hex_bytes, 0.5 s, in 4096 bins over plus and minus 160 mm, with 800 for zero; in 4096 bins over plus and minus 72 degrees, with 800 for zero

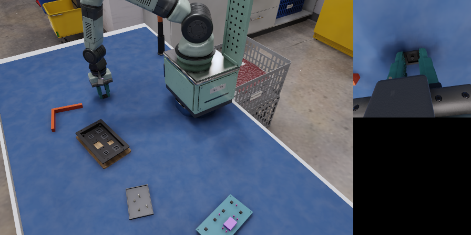R -345 827 1030, 0 100 0, 89 0 45, 25. Camera 1602, 0 69 72, 100 0 0

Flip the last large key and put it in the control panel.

5CB7926558027FE623CA5
